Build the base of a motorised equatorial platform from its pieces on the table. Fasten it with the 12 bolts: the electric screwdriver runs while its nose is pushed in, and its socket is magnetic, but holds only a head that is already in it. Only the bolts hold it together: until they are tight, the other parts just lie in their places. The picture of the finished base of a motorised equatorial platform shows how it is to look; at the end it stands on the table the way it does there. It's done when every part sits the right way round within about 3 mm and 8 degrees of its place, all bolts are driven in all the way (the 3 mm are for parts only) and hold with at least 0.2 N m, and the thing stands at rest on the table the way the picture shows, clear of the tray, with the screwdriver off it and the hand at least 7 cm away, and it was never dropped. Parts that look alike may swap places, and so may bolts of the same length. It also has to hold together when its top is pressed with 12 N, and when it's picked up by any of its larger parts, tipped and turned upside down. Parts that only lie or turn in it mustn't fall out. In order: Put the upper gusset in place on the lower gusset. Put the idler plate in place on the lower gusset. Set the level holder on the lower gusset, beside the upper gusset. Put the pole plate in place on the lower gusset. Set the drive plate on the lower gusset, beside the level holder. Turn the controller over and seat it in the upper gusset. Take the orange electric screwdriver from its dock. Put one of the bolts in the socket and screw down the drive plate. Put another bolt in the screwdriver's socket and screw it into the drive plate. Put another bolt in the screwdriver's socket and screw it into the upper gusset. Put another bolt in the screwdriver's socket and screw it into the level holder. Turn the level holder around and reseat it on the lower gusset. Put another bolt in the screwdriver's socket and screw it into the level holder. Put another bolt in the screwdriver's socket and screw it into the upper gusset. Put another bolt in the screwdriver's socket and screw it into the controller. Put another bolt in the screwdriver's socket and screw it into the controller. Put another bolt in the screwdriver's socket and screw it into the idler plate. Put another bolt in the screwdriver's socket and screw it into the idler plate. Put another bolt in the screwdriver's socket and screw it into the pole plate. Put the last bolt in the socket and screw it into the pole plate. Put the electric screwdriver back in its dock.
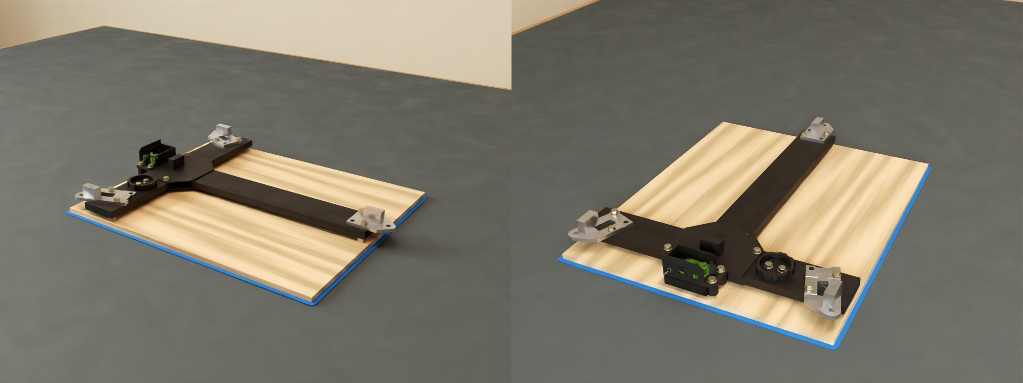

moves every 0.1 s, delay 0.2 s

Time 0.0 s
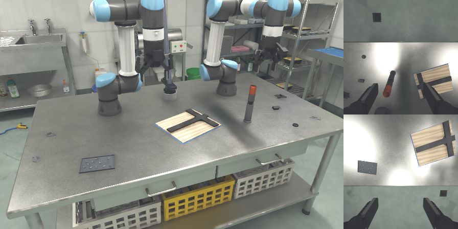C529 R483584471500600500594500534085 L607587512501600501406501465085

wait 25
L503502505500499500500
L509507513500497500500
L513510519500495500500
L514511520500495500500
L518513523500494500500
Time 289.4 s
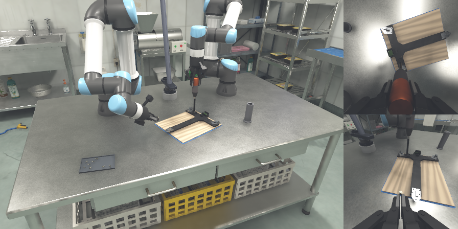C529 R481652517551559562577501436002 L534623566501600500406501465035

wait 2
L500498500
L500497500
L500497500
hold
L501500500
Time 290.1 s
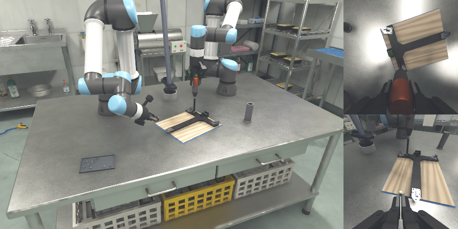C529 R481652517552559563577500436002 L534623566501600500406501465035

L501501500
L500502500
hold
L500501500
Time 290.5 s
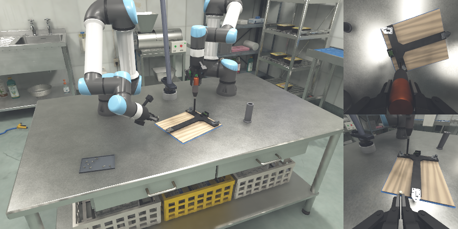C529 R481652517552559563577500436002 L534623566501600500406501465035

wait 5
L500498500
L500497500
hold
L499499499
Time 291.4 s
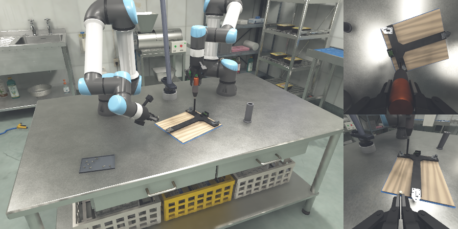C529 R481652517552559563577500436002 L534623566501600500406501465035

hold
L500501500
L501502500
L500502500
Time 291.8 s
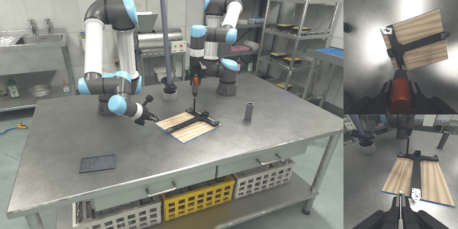C529 R481652517552559563577500436002 L534623566501600500406501465035

hold
hold
hold
hold
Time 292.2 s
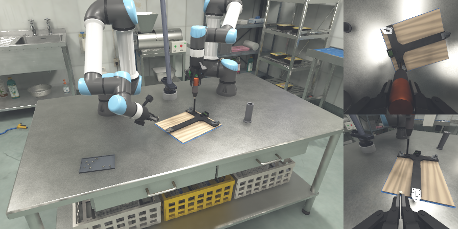C529 R481652517552559563577500436002 L534623566501600501406501465035

hold
L500500500
L500498500
L500497500
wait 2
L501500500
L501501500
L500502500
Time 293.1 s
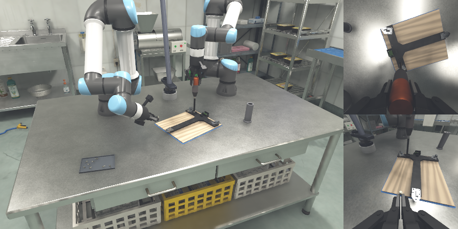C529 R481652517552559563577500436002 L534622566501600500406501465035

hold
L500501500
hold
hold
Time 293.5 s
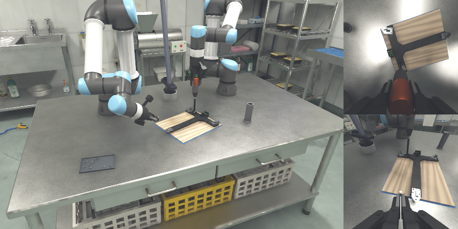C529 R481652517552559563577500436002 L534623566501600500406501465035

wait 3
L500498500
L499497501
hold
L500499501
hold
L500500500
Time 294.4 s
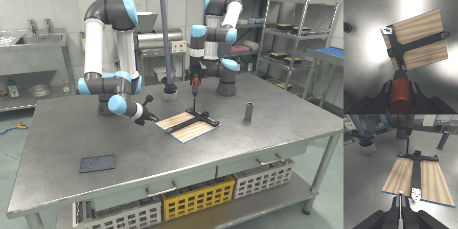C529 R481652517552559563577500436002 L534622566501600500406501465035

L500502500
L500502500
L500501500
hold
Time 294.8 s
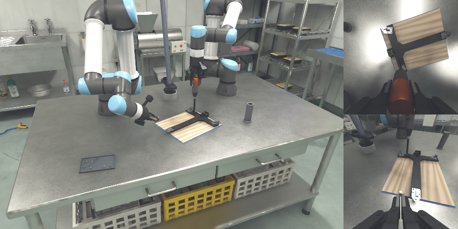C529 R481652517552559563577500436002 L534623566501600500406501465035

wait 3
L500500500
L500498500
L500497500
L501497499
hold
L501500500
L500501500
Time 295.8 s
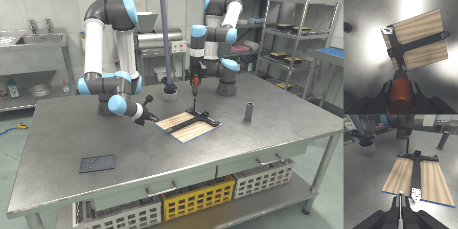C529 R481652517552559563577500436002 L534622566501600500406501465035

L500502500
L500502500
hold
hold
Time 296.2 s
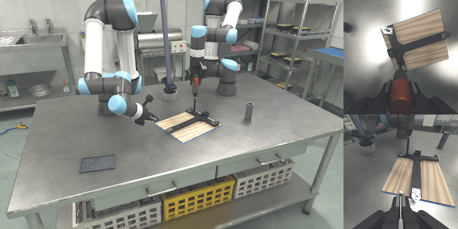C529 R481652517552559563577500436002 L534623566501600500406501465035

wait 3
L500500500
L499498500
L499497500
L499497499
hold
L500500499
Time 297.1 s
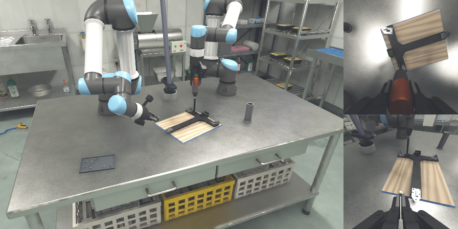C529 R481652517552559563577500436002 L534623566501600500406501465035

L500502500
L500503500
hold
hold
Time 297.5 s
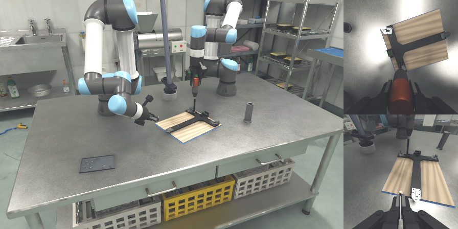C529 R481652517552559563577500436002 L534623566501600500406501465035

hold
hold
L500499500
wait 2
L500501500
L500504500
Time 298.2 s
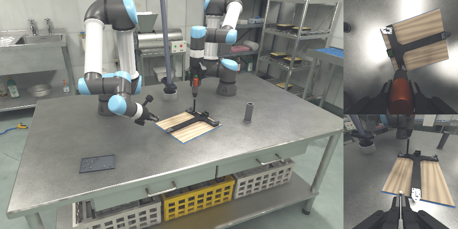C529 R481652517552559563577500436002 L534624566501600500406501465035

L500505500
L500504500
L500504500
hold
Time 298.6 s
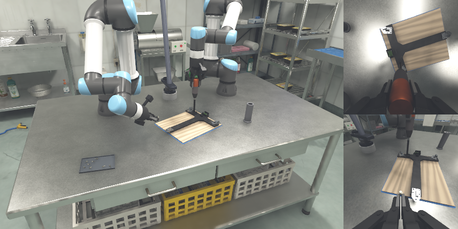C529 R481652517552559563577500436002 L534625566501600500406501465035

hold
L500504500
hold
hold
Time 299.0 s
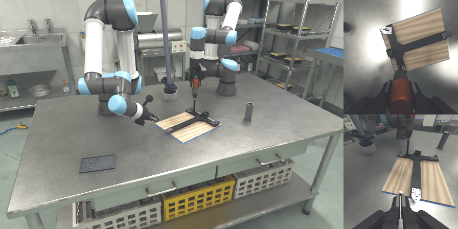C529 R481652517552559563577500436002 L534625566501600501406501465035

hold
hold
hold
L500504501
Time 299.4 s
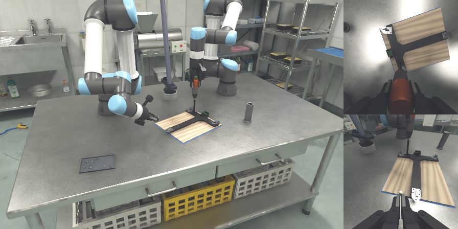C529 R481652517552559563577500436002 L534625565501600501406501465035

hold
hold
L501504500
hold
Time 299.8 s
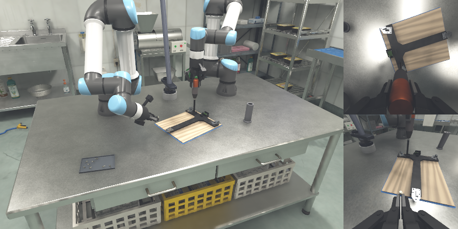C529 R481652517552559563577500436002 L534625566501600500406501465035

hold
hold
hold
L500505501
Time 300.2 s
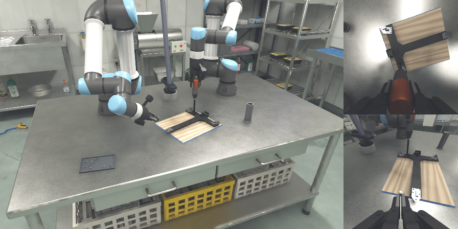C529 R481652517552559563577500436002 L534625566501600501406501465035

hold
hold
hold
hold
